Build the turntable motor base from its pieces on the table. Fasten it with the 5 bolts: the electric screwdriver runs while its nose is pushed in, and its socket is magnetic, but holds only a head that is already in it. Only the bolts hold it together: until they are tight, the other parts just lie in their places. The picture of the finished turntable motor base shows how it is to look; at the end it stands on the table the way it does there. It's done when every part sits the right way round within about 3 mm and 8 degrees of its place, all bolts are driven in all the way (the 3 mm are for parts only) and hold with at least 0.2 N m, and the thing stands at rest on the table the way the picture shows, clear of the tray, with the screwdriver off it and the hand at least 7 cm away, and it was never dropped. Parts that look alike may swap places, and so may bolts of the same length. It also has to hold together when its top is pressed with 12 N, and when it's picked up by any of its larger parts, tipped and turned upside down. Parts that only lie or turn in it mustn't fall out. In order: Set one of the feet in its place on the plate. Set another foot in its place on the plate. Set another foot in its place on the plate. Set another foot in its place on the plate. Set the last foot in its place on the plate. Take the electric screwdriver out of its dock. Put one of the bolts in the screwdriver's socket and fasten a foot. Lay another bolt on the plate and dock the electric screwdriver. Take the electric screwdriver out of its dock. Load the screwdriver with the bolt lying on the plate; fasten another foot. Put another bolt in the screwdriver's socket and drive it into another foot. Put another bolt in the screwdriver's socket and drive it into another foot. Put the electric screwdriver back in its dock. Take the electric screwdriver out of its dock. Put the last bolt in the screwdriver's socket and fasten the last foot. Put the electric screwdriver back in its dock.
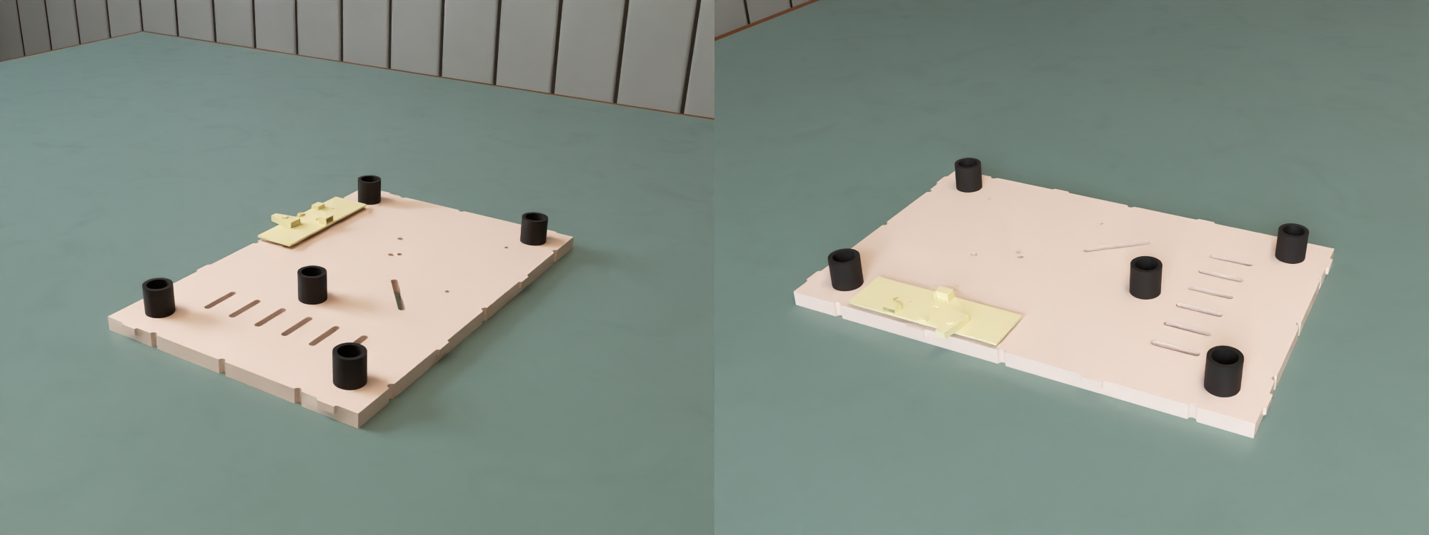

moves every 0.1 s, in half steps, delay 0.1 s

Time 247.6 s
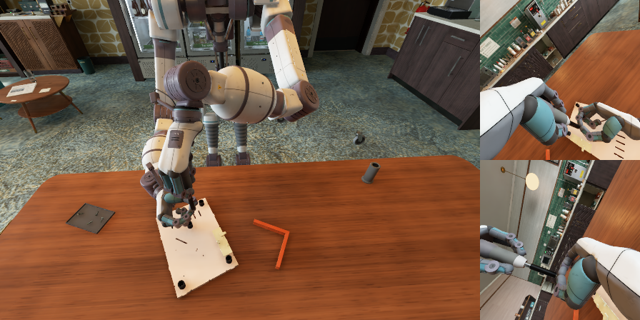C543 R465639342596479479480507402000t526551633i528567635m509555579e404645492 L464608342510599505522493597018t522463652i534421654m509426654e551595428

hold
Ri502492495
hold
hold
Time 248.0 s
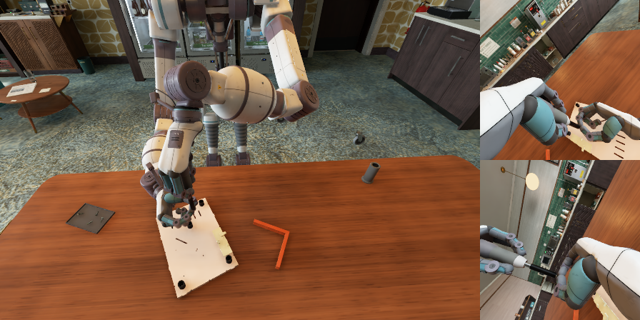C543 R465639342596479479480507402000t526550633i528567635m509555579e404645492 L464608342510599505522493597018t522463652i534421654m509426654e551595428

hold
hold
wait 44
Rt500504498i500495497
Rt500501500i500499500
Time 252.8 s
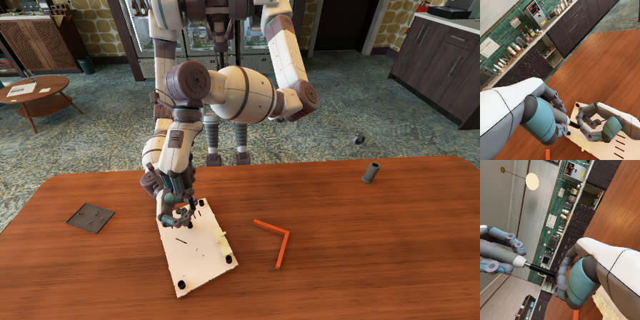C543 R465639342596479479480507402000t526550633i529567635m509555579e404645492 L464608342510599505522493597018t522463652i534421654m509426654e551595428

Rt500499500i500501500
hold
Rt500498500i500501500
R500500500t500498500i500502500
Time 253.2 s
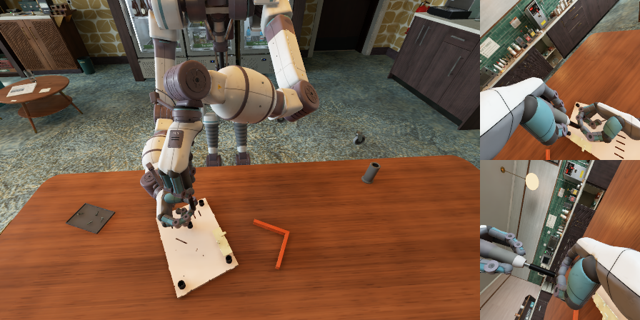C543 R465639342596479479480507402000t526550633i528568635m509555579e404645492 L464607342510599505522493597018t522463652i534421654m509426654e551595428

Rt500495500i500505500
Rt499492500i499509500m500499506
Ri498506500m500500507
Rm500500507
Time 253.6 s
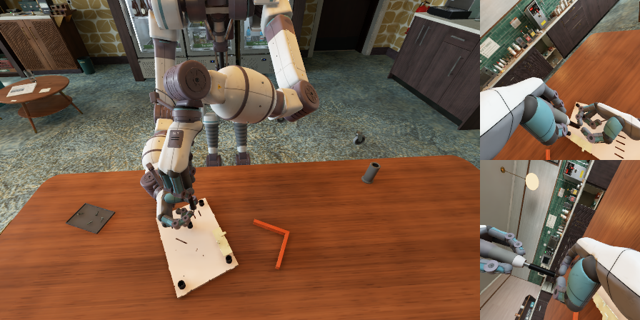C543 R465639342596479479480507402000t525545633i528573635m509555580e404645492 L464607342510599505522493597018t522462652i534421654m509426654e551595428

Rm500500507
Rm500499506
Rm500500503
Rm500500503
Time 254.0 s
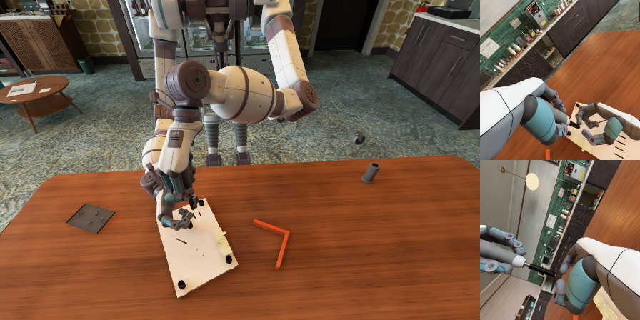C543 R465639342596479479480507402004t524541633i526576635m509554591e404645492 L464607342510599505522493597018t522462652i534421654m509426654e551595428

R494500503
R479500505
R459500512500500502500t500497500i500503500
R440502521501498510500t500494500i499506500
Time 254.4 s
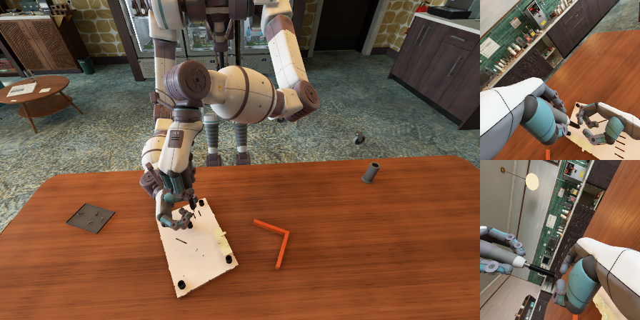C543 R463639343596479479480507402004t524541633i526576635m509554593e403645493 L465607342510599505522493597018t522462652i534421654m509426654e551595428

R436508530501494518500t500491500i499509500 L498494502e505492495
R453512535502492528500t500489500i499510500 L496484503e511482490
R473512538503490534500t500489500i499511500 L493490505e514474488
R483512539504490538500t499489505i498511505 L486516512e512486496
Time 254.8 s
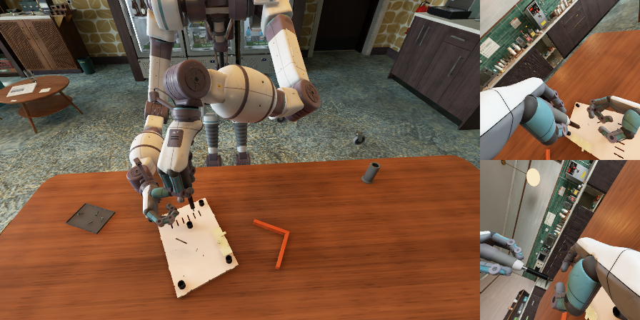C543 R452641349598494482483506402020t524530633i525587635m509554593e383641497 L464606342510599504522494597018t522462652i534421654m509426654e553592426

R483516539505490538500t496489512i497507509 L477554522
R485516539505490538500t496489516i497510515 L468578527
R485514537504488538500t498491513i498507513 L462586528
R485512537504488538500t502490508i499511509e405436486 L462588528e485540524
